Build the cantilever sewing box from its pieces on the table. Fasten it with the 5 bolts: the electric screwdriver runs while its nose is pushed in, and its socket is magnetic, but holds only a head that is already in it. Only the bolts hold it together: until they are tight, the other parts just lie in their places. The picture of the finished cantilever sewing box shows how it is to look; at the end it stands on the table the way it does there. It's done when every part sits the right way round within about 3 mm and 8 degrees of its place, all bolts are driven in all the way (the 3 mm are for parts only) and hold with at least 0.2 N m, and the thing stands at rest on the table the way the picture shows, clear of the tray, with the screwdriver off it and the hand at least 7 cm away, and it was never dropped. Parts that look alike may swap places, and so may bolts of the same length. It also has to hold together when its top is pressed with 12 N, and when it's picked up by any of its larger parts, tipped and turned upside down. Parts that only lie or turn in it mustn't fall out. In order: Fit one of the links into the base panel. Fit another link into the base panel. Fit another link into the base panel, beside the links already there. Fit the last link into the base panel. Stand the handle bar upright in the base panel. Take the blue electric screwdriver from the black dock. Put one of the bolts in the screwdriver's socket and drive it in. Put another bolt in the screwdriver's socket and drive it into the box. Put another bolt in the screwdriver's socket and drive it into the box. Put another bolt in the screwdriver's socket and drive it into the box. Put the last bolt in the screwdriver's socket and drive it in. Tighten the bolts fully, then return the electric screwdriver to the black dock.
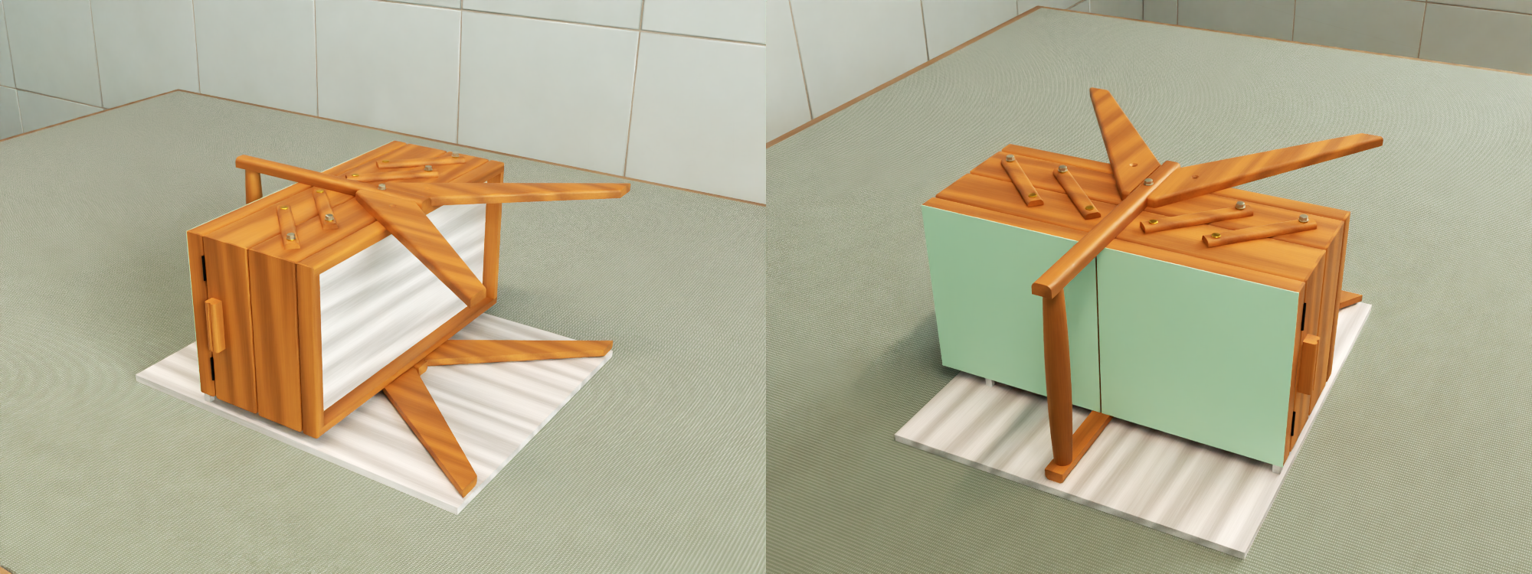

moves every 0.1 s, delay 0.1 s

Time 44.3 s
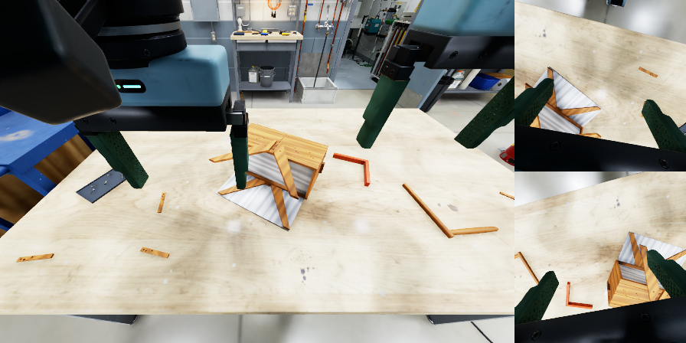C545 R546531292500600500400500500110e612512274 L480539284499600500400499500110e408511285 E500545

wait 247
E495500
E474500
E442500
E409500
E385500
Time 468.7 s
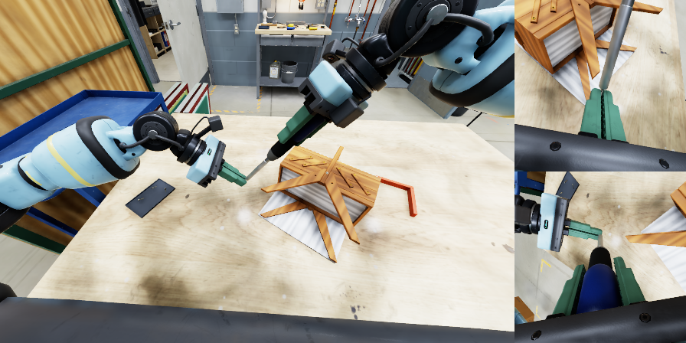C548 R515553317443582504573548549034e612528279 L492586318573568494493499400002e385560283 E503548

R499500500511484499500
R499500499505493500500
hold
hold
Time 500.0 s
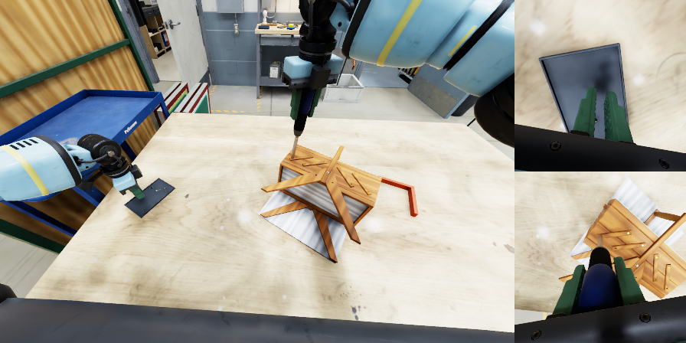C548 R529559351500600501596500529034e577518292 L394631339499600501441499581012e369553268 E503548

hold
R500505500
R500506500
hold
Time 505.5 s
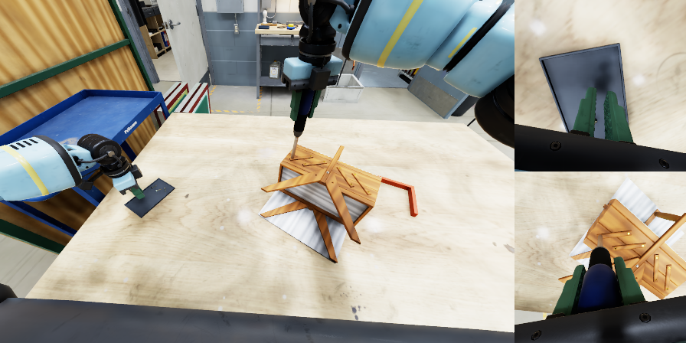C548 R529559351500600501596500529034e577518292 L394631339499600501441499581012e369553268 E503548

hold
hold
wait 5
R501501500 L501499504
R501493499 L504495510500499500500
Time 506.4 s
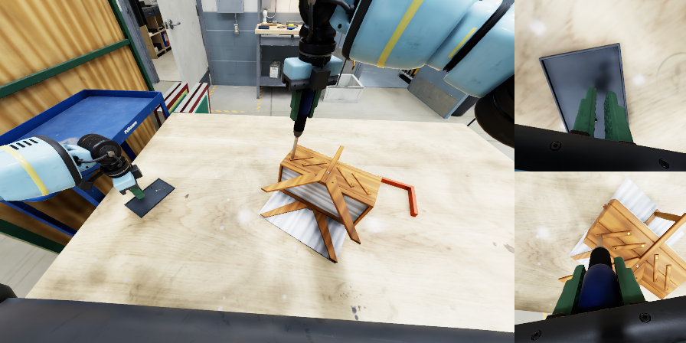C548 R529559351500600501596500529034e577518292 L394631339499600501441499581012e369553268 E503548

R502482499499501499500 L508491518500497500500
R505468497499503499500 L511488524500495500500
R509462493500507500500 L511491525500495500500
R518468488500514500500 L509501521500496500500
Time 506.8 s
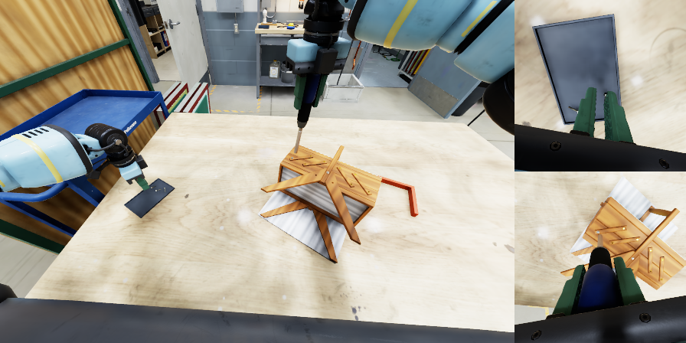C548 R530550349501600500597499526034e575514291 L398627347500600500437499578012e373553274 E503548

R526476484500519500500 L507509515500497500500
R529483481500521500500 L504512506
R531489480500522500500 L501510501
R532493479499522500500 L499505499
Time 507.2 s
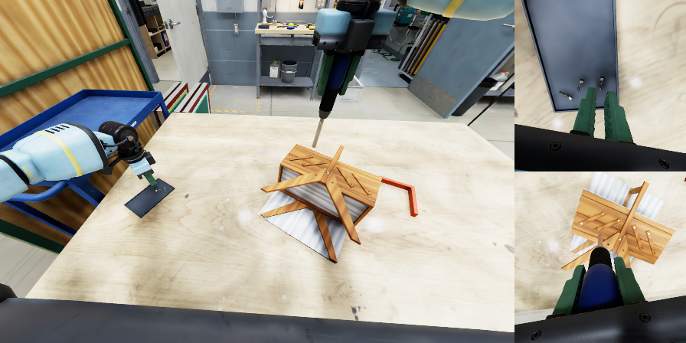C548 R543540341501600501600499492034e590508284 L400631352500600500435500576012e380555280 E503548

R532496479499522500500
R531498479500522500500
R531499478500521500500e533498479
R530500478499521500500
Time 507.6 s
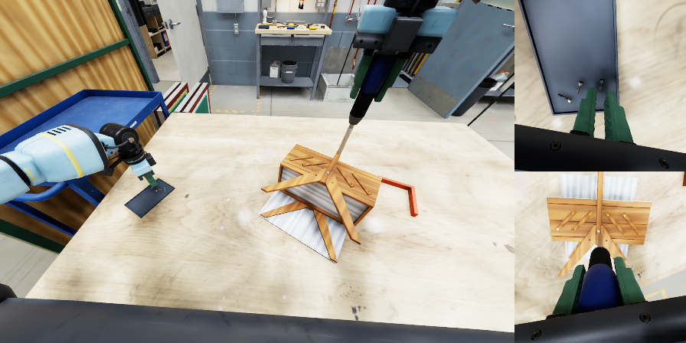C548 R557539332501600500592499460034e605507276 L400631352500600500435499576012e379556280 E503548

R530502478499522500500
R530503478500522500500
R530504478500522500500
R530504479499522500500
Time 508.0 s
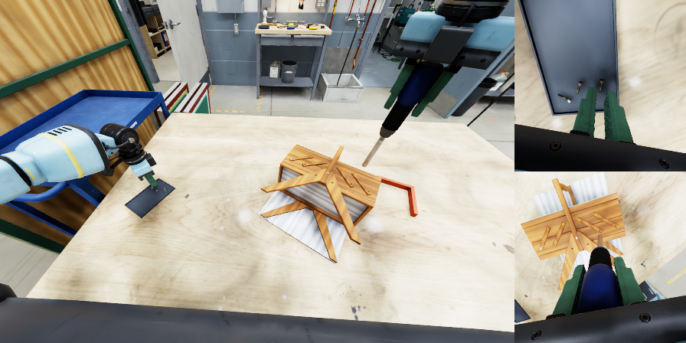C548 R569541323501600500576500435034e615509269 L400631352500600500435500576012e380556280 E503548

R530504480499521500500
R529505481500519500500e522506475
R527505482500515500500
R523504484500511500500
